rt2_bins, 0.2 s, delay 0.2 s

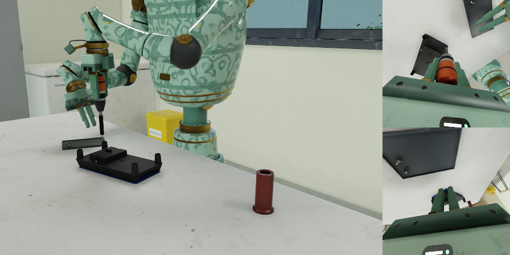R 406 -90 84, -1 62 -79, -98 17 15, 11. L 435 48 207, 0 0 -100, -86 -50 0, 36. Base. Camera 967 1070 395, -64 -72 -25, -75 66 0

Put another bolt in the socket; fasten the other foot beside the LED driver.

0 135 121 126 104 100 191 229 128 128 128 128 128 128 193 128 128 128
